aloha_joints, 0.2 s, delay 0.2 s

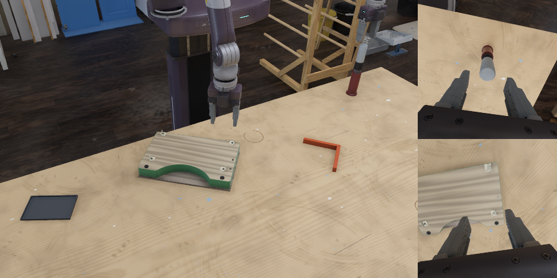R joints 0 55 4 100 0 21 40, 474 -188 199, 0 0 -100, 63 78 0, 60. L joints 55 37 25 82 0 36 -55, 317 547 267, 0 0 -100, 0 100 0, 60. Torso joints 857. Base. Camera 1327 -679 899, -70 36 -62, 46 89 -1
[0.953, 0.649, 0.435, 1.433, 0.002, 0.623, -0.957, 0.64, 0.000, 0.956, 0.078, 1.748, -0.003, 0.360, 0.690, 0.64, 0.857, 0.000, 0.000, 0.000]

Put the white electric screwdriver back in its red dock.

done
